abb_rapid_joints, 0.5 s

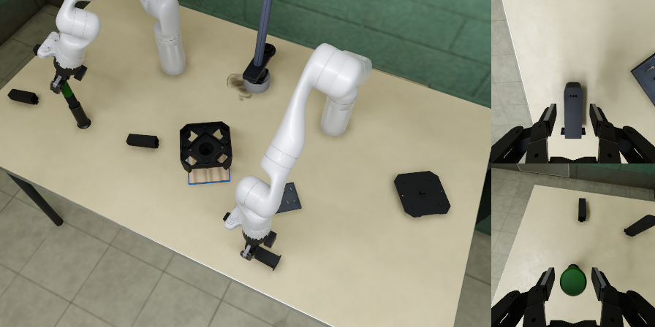R joints -11 17 -16 114 44 55 69, 441 -474 982, 8 -50 -86, -99 -17 0, 56. L joints 1 48 -9 81 9 51 81, 612 277 824, 0 1 -100, -100 6 0, 50. Camera 1017 433 1987, -47 -22 -85, -43 90 1
T_ROB_R: MoveAbsJ [-11.4,16.8,-15.8,113.8,43.6,55.4,69.0], vmax, fine, tool0;
T_ROB_R: g_MoveTo 55.9;
T_ROB_L: MoveAbsJ [0.7,48.0,-8.7,81.3,8.8,51.3,81.4], vmax, fine, tool0;
T_ROB_L: g_MoveTo 50.4;

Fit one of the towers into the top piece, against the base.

T_ROB_R: MoveAbsJ [-10.5,14.7,-16.9,112.0,41.1,59.2,70.8], vmax, fine, tool0;
T_ROB_R: g_MoveTo 55.8;
T_ROB_L: MoveAbsJ [0.9,50.8,-8.3,82.5,9.4,47.3,80.9], vmax, fine, tool0;
T_ROB_L: g_MoveTo 46.4;
